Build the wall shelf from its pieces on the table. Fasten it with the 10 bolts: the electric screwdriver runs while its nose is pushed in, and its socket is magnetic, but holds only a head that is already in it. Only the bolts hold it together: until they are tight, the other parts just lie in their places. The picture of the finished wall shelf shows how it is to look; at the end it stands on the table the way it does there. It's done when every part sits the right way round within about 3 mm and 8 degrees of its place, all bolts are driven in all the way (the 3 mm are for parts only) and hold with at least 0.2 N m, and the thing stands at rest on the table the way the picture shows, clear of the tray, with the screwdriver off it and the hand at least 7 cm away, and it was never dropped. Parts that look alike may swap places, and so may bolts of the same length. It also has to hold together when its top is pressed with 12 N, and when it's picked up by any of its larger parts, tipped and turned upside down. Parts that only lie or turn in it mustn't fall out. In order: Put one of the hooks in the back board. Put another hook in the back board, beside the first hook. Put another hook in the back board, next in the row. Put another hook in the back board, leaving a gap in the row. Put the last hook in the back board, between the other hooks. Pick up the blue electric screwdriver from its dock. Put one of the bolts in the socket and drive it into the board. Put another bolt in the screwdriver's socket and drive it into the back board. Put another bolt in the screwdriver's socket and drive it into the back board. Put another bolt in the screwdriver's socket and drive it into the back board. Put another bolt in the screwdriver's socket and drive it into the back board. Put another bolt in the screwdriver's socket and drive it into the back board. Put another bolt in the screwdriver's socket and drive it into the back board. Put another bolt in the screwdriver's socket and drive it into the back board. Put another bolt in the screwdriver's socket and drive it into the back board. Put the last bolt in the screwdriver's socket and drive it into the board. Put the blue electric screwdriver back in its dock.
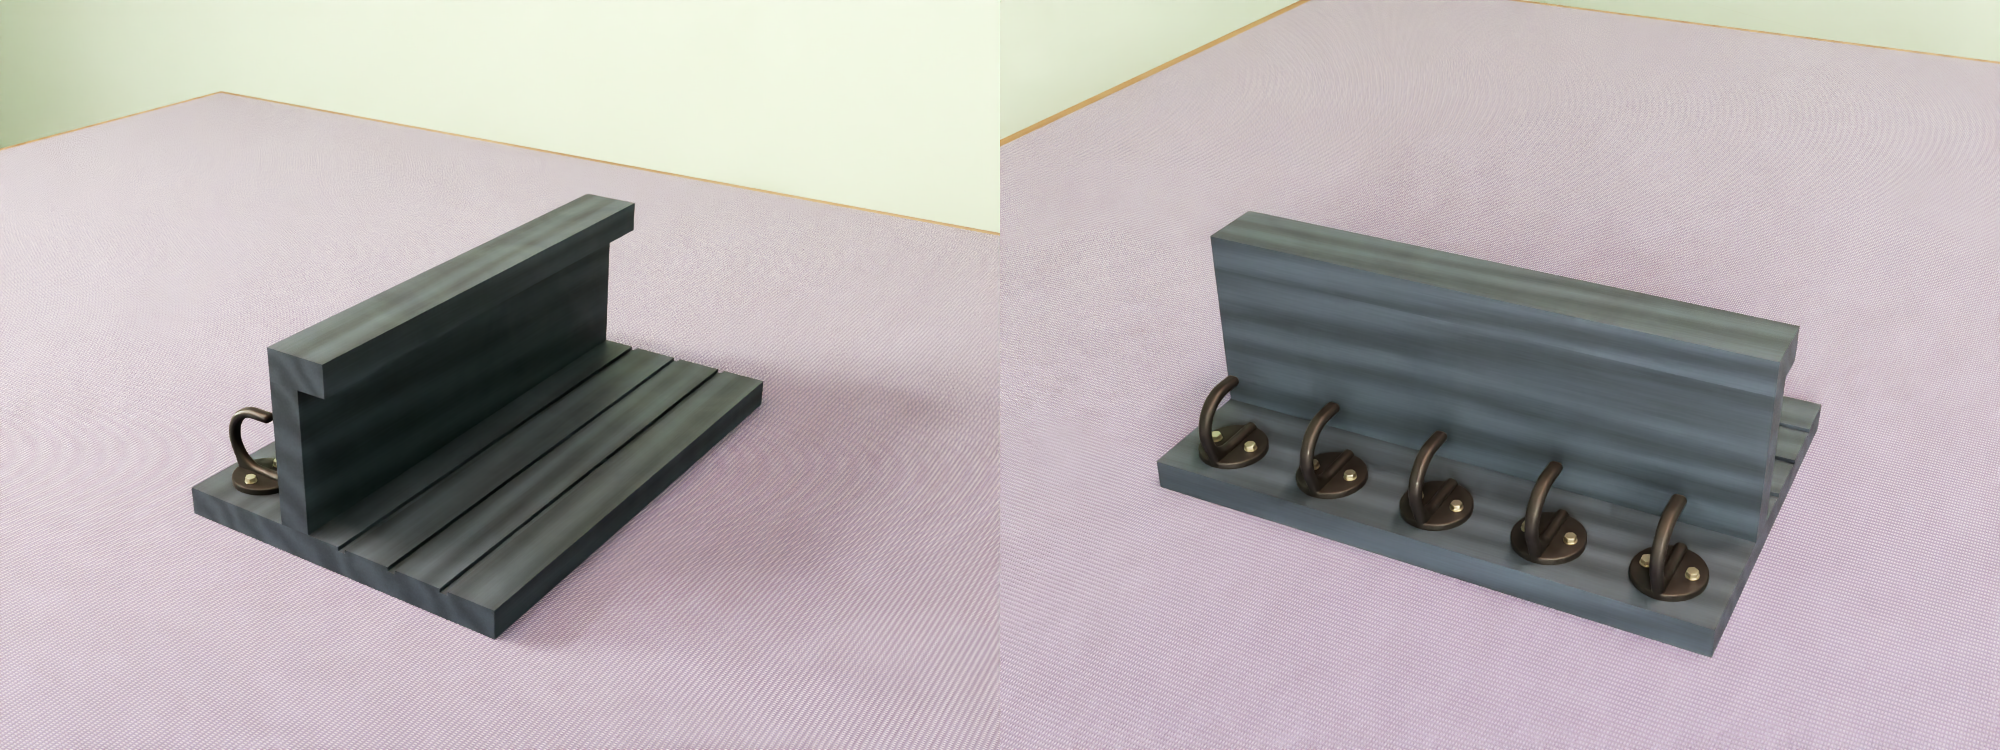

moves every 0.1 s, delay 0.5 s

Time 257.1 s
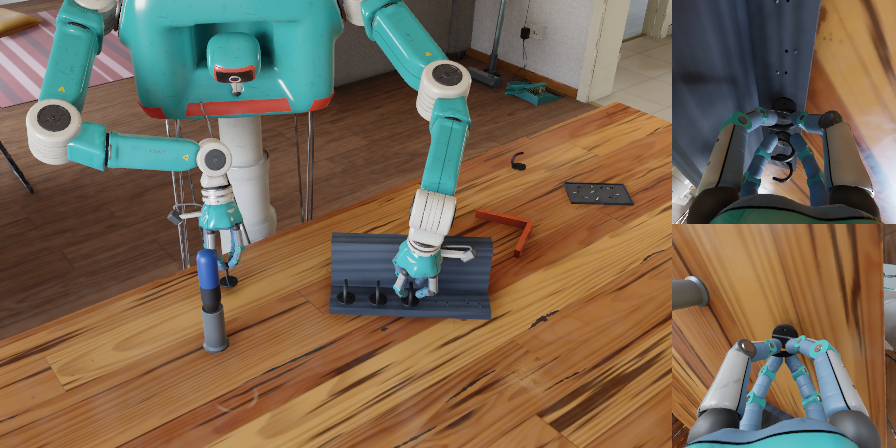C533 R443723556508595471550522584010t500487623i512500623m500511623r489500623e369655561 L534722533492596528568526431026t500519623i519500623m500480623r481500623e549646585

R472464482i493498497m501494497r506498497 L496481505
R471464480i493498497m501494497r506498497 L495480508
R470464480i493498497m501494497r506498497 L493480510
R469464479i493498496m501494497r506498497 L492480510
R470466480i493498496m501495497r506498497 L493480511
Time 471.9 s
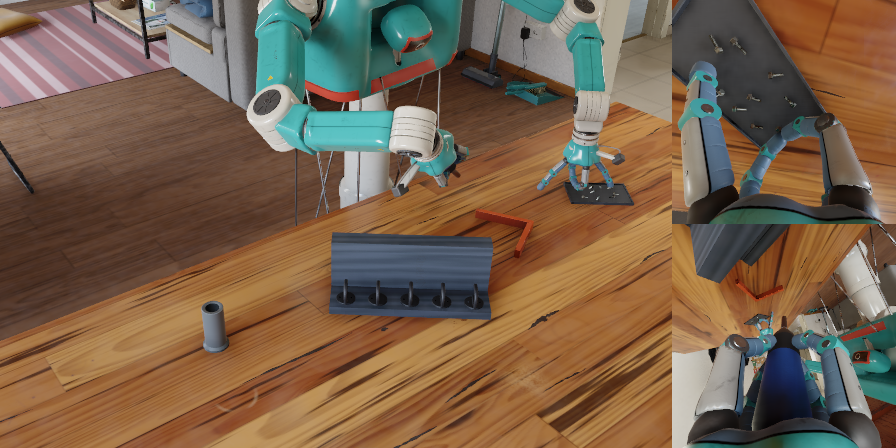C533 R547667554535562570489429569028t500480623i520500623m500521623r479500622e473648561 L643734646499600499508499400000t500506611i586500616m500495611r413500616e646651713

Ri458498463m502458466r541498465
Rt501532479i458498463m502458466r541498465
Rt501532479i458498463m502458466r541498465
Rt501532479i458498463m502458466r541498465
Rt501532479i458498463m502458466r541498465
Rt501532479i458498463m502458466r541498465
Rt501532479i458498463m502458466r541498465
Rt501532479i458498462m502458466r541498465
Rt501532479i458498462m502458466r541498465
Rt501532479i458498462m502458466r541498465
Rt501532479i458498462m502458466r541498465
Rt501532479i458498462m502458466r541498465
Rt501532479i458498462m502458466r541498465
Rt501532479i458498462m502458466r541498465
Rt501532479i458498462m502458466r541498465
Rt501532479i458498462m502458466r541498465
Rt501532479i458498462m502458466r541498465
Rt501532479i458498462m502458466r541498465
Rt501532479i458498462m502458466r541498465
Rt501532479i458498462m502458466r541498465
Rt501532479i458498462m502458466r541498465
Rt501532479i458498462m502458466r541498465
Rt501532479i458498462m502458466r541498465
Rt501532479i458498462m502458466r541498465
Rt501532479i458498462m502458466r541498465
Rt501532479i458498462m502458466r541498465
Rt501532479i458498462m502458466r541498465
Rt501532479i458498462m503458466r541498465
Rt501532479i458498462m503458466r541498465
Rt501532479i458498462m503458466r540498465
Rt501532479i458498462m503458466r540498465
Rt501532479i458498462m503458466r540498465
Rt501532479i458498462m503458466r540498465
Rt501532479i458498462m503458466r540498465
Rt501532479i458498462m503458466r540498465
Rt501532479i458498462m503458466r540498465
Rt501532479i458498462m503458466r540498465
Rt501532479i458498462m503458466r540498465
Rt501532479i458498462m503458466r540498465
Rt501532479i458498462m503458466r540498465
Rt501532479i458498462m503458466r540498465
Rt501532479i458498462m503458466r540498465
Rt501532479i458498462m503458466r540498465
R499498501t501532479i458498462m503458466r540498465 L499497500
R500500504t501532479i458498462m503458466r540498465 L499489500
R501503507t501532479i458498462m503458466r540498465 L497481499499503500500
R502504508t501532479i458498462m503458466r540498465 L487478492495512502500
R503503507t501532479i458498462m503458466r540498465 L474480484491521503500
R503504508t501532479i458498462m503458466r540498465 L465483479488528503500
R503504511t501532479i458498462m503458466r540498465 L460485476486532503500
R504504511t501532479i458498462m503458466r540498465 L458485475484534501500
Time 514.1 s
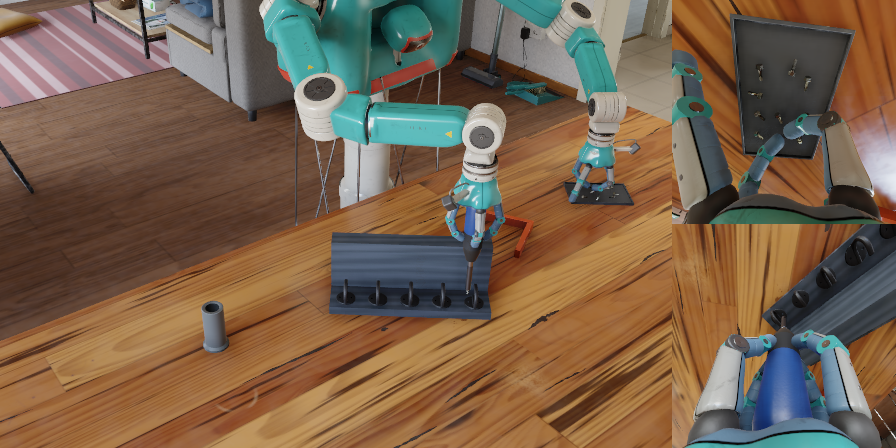C533 R560694536501600500498500600028t500480623i520500622m500521623r479500622e493643562 L653734645500600499574499433004t500509611i596500608m500491611r404500608e644655713

Rt501532479i458497463m504459467r539497467
Rt501532478i458497463m504459467r539497467
Rt501532478i458497463m504459467r539497467
Rt501532479i458497463m504459467r539497467
Rt501532479i458497463m504459467r539497467
Rt501532479i458497463m504459467r539497467
Rt501532478i458497463m504459467r539497467
Rt501532478i458497463m504459467r539497467
Rt501532479i458497463m504459467r539497467
Rt501532479i458497463m504459467r539497467
Rt501532479i458497463m504459467r539497467
Rt501532478i458497463m504459467r539497467
Rt501532478i458497463m504459467r539497467
Rt501532479i458497463m504459467r539497467
Rt501532479i458497463m504459467r539497467
Rt501532479i458497463m504459467r539497467
Rt501532478i458497463m504459467r539497467
Rt501532478i458497463m504459467r539497467
Rt501532479i458497463m504459467r539497467
Rt501532479i458497463m504459467r539497467
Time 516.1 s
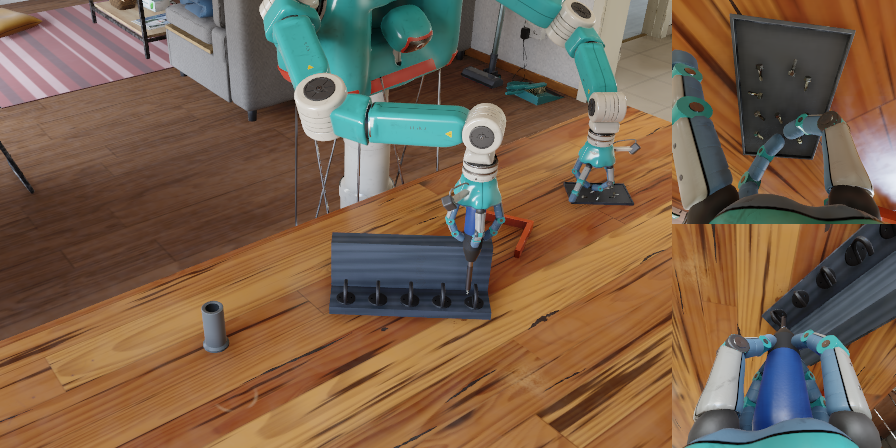C533 R560694536501600500498500600028t500480623i520500622m500521623r479500622e493643562 L653734645500600499574499433004t500509611i596500608m500491611r404500608e644655713

R500499500t501532479i458497463m504459467r539497467
R501501500t501532478i458497463m504459467r539497467
R501503500t501532478i458497463m504459467r539497467
R501503499t501532479i458497463m504459467r539497467
R500502500t501532479i458497463m504459467r539497467
R499501500t501532479i458497463m504459467r539497467
R499501501t501532478i458497463m504459467r539497467
R499501501t501532478i458497463m504459467r539497467
R499501501t501532479i458497463m504459467r539497467
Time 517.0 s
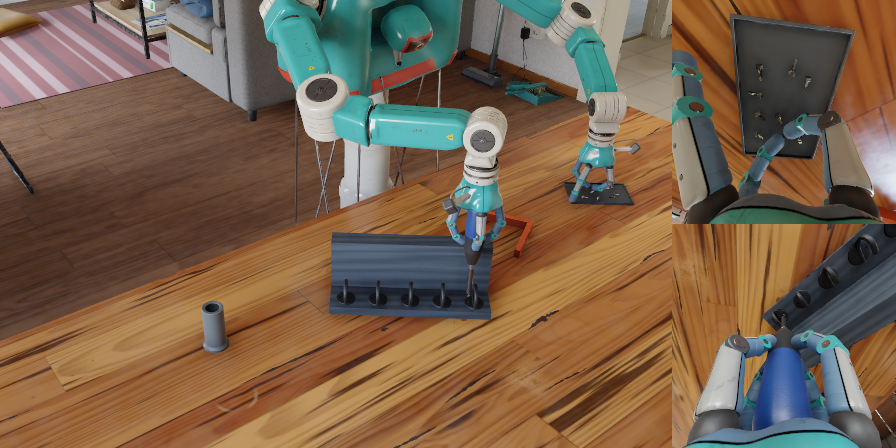C533 R561696535500600500498500600028t500480623i520500622m500521623r479500622e493644562 L653734645500600499574499433004t500509611i596500608m500491611r404500608e644655713

R500501501t501532479i458497463m504459467r539497467
R500501501t501532479i458497463m504459467r539497467
R500502501t501532479i458497464m504459467r539497467
R499503501t501532478i458497464m504459466r539497467
Rt501532479i458497465m504459467r539497468
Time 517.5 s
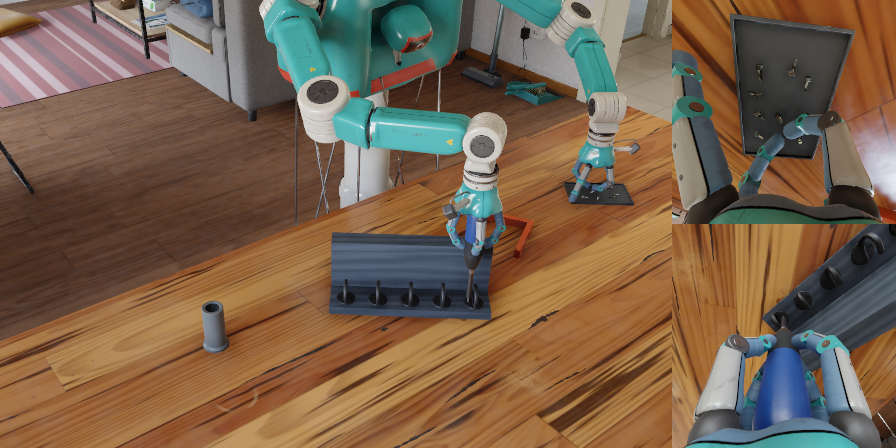C533 R561699535501600500498500600028t500480623i520500622m500521623r479500622e494645563 L653734645500600499574499433004t500509611i596500608m500491611r404500608e644655713

R500497501t501532479i458497465m504459467r539497468
R500494500t501532479i457497463m504459467r539497467
Rt501532478i457497463m504459467r539497467
Rt501532478i458497463m504459467r539497467
Rt501532478i458497463m504459466r539497467
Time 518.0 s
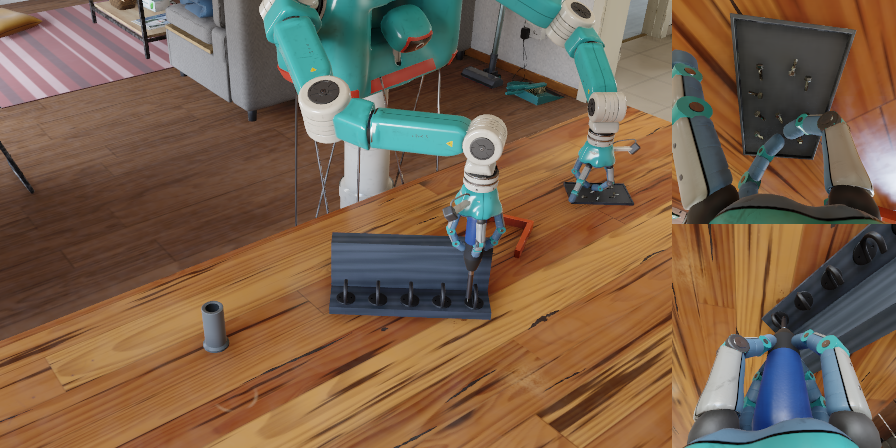C533 R561699535500600500498500600028t500480623i520500623m500521623r479500622e494645563 L652734646500600499574499433004t500509611i596500608m500491611r404500608e644655713

Rt501532478i458497463m504459466r539497467
Rt501532478i458497463m504459466r539497467
Rt501532478i458497463m504459466r539497467
Rt501532478i458497463m504459466r539497467
Rt501532478i458497463m504459466r539497467
R499499502t501532478i458497463m504459466r539497467
R498500502499500499500t501532478i458497463m504459466r539497467
R498501501t501532478i458497463m504459466r539497467
R499501500t501532478i458497463m504459466r539497467
R499501500t501532478i458497463m504459466r539497467
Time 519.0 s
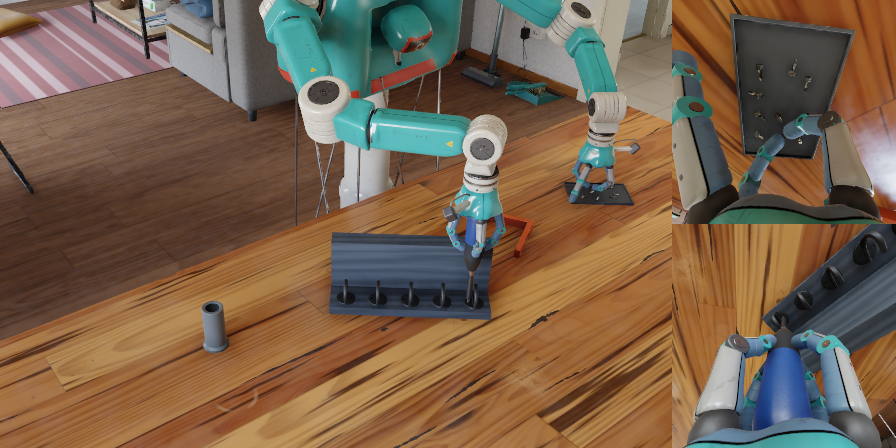C533 R561699535501600500498500600028t500480623i520500622m500521623r479500622e494645563 L653734645500600499574499433004t500509611i596500608m500491611r404500608e644655713

R500502500t501532478i458497464m504459467r539497467
R500503501t501532478i458497464m504459466r539497467
R499503501t501532478i458497464m504459466r539497467
R499503501t501532479i458497465m504459467r539497468
R499504501t501532479i458497465m504459467r539497468
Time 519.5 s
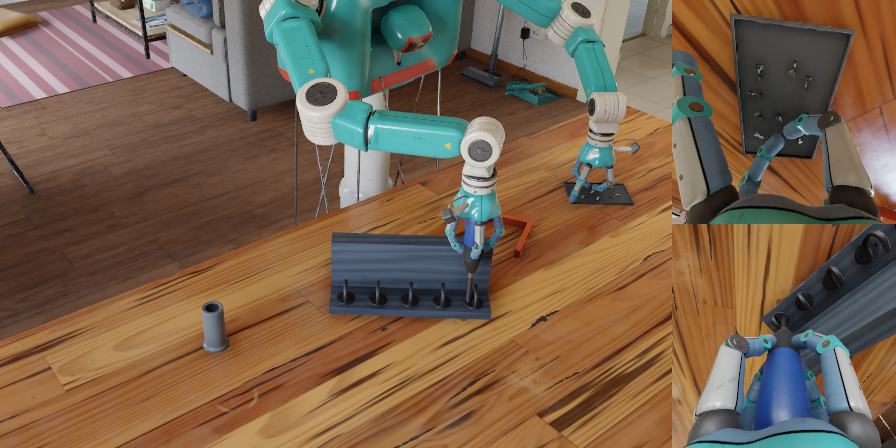C533 R561700535501600500498500600028t500480623i520500622m500521623r479500622e493646563 L652734646500600499574499433004t500509611i596500608m500491611r404500608e644655713

R499504501t501532478i458497464m504459466r539497467
R499505501t501532478i458497464m504459466r539497467
Rt501532479i458497465m504459467r539497468
R499505502t501532479i458497465m504459467r539497468
R499505501t501532479i458497465m504459467r539497468
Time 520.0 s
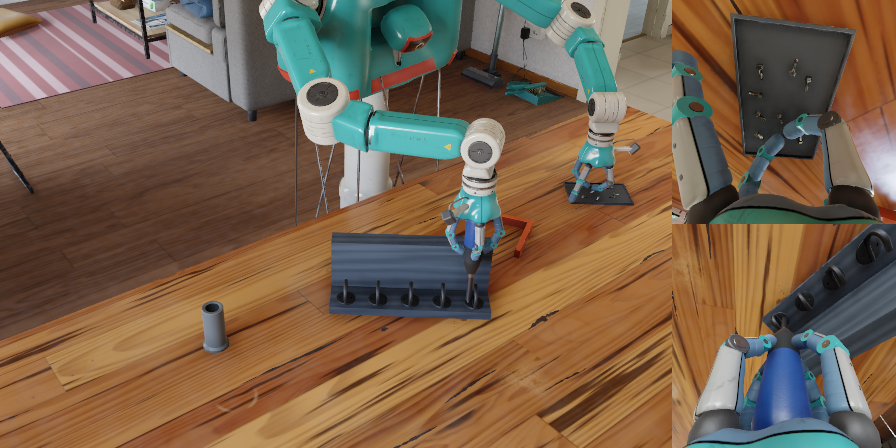C533 R561701535501600500498500600028t500480623i520500622m500521623r479500622e494646563 L652734646500600499574499433004t500509611i596500608m500491611r404500608e644655713

R499505501t501532479i458497465m504459467r539497468
Rt501532479i458497465m504459467r539497468
R499505501t501532479i458497465m504459467r539497468
Rt501532479i458497465m504459467r539497468
Rt501532479i458497465m504459467r539497468
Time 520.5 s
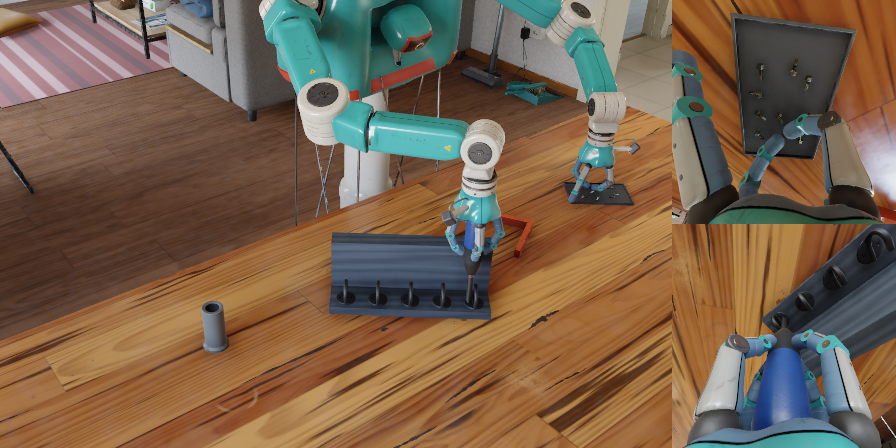C533 R561702535501600499498501600028t500480623i520500622m500521623r479500622e494646563 L652734646500600499574499433004t500509611i596500608m500491611r404500608e644655713

Rt501532479i458497465m504459467r539497468
Rt501532479i458497465m504459467r539497468
Rt501532479i458497465m504459467r539497468
Rt501532479i458497465m504459467r539497468
Rt501532479i458497465m504459467r539497468
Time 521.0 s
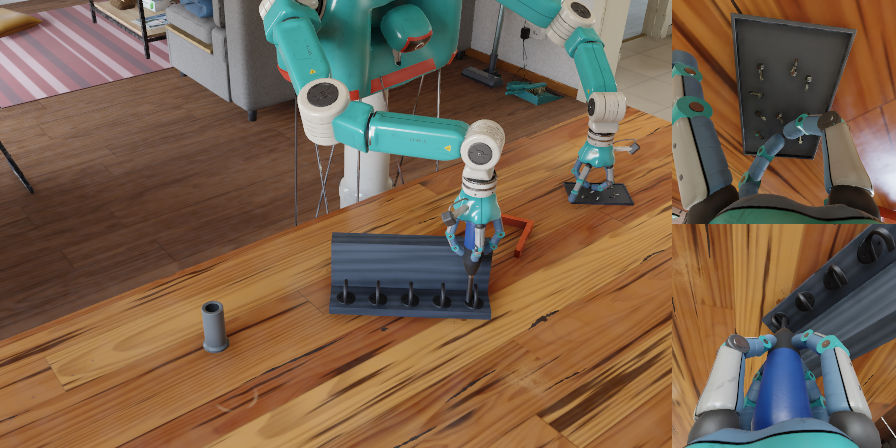C533 R561702535501600499498501600028t500480623i520500622m500521623r479500622e494646563 L652734646500600499574499433004t500509611i596500608m500491611r404500608e644655713

Rt501532479i458497465m504459467r539497468
Rt501532479i458497465m504459467r539497468
Rt501532479i458497465m504459467r539497468
Rt501532479i458497465m504459467r539497468
Rt501532479i458497465m504459467r539497468
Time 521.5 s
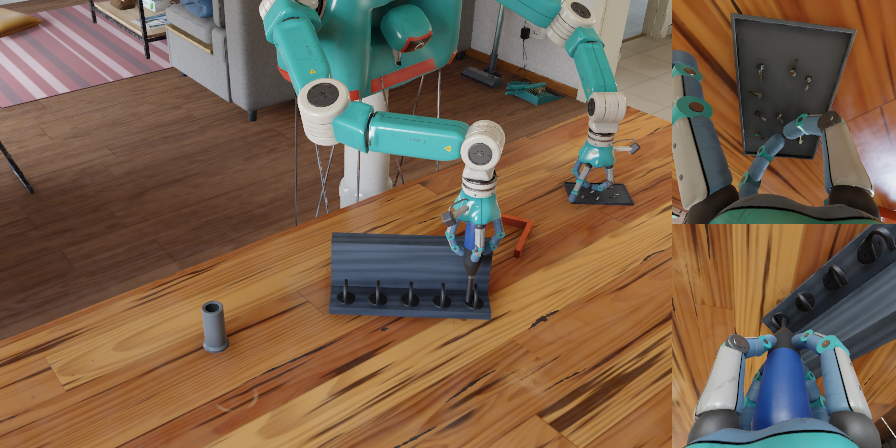C533 R561702535501600499498501600028t500480623i520500622m500521623r479500622e494646563 L652734646500600499574499433004t500509611i596500608m500491611r404500608e644655713

Rt501532479i458497465m504459467r539497468
Rt501532479i458497465m504459467r539497468
Rt501532479i458497465m504459467r539497468
Rt501532479i458497465m504459467r539497468
Rt501532479i458497465m504459467r539497468
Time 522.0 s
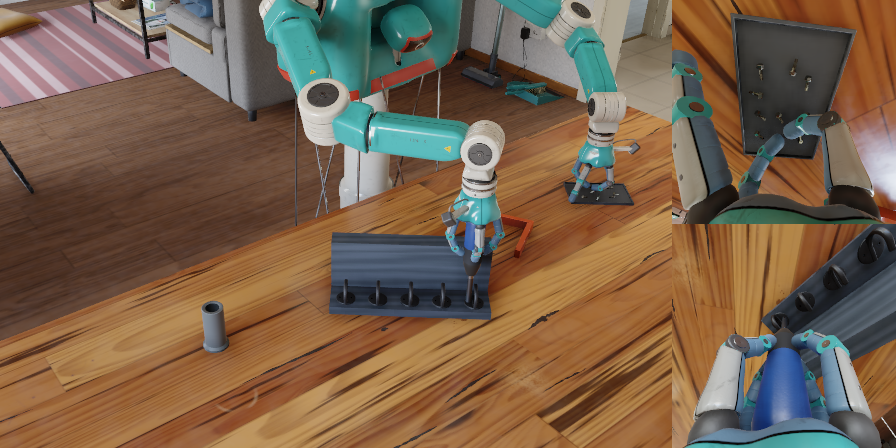C533 R561702535501600499498501600028t500480623i520500622m500521623r479500622e494646563 L652734646500600499574499433004t500509611i596500608m500491611r404500608e644655713

Rt501532479i458497465m504459467r539497468
Rt501532479i458497465m504459467r539497468
Rt501532479i458497465m504459467r539497468
Rt501532479i458497465m504459467r539497468
Rt501532478i458497464m504459466r539497468
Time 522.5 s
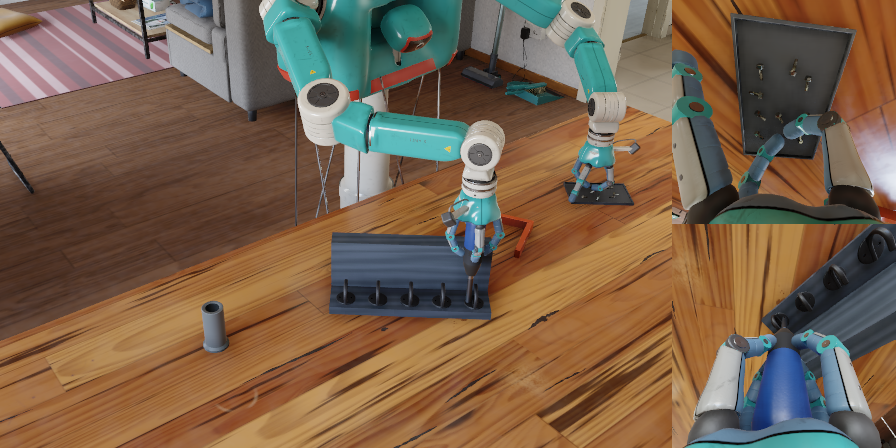C533 R561702535501600499498501600028t500480623i520500622m500521623r479500622e494646563 L652734646500600499574499433004t500509611i596500608m500491611r404500608e644655713

Rt501532479i458497465m504459467r539497468
Rt501532478i458497465m504459466r539497468
Rt501532479i458497465m504459467r539497468
Rt501532479i458497465m504459467r539497468
Rt501532479i458497465m504459467r539497468
